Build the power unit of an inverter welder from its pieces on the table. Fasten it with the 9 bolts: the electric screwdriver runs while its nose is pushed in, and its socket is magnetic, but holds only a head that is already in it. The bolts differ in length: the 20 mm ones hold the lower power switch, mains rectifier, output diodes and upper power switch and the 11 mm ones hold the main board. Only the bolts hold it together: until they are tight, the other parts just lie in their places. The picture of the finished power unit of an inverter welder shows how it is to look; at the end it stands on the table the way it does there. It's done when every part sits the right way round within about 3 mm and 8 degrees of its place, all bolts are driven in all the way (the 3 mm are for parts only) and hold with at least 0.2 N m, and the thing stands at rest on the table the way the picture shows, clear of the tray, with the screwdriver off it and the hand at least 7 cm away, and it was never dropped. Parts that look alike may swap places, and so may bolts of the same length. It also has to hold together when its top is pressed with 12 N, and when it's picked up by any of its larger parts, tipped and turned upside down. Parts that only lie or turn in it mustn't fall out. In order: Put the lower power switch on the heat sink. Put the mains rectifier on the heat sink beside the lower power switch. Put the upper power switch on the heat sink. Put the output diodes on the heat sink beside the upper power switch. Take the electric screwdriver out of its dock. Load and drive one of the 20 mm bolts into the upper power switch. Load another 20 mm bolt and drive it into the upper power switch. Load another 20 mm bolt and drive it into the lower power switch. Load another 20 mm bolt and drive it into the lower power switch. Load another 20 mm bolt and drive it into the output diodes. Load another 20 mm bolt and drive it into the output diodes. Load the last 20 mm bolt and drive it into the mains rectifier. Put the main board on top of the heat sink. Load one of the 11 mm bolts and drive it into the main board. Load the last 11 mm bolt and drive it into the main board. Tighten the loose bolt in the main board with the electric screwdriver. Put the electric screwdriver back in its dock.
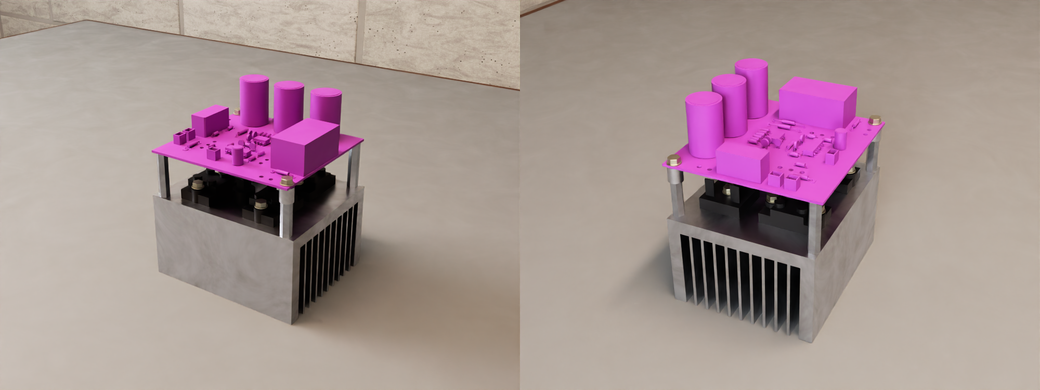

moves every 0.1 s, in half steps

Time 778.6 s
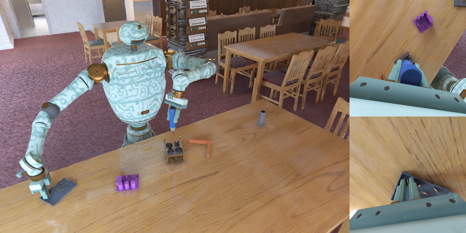C531 R340731448500600499484501599002e338650516 L494665510478594473424500565032e551619581

hold
hold
hold
hold
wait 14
R501494503 L494492499
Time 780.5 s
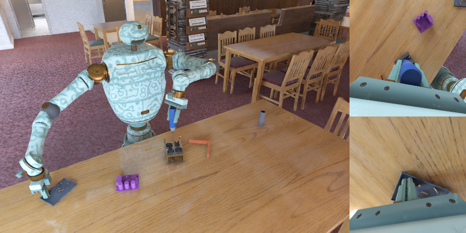C531 R340731448500600499484501599003e338650516 L494665510478594473424500564032e551619581

R501486503 L486486496
R503474502 L472476493
R508464502502500497500 L456468488
R525462509502500492500 L443458486
R544462520504498486500 L437452485
